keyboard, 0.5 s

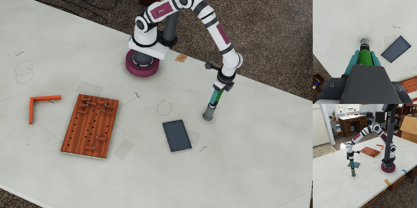R 377 1109 825, -1 100 0, -68 0 -73, 34. Camera 1255, 9 82 57, 99 -11 0

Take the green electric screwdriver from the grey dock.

> d1 r13 w1 x34
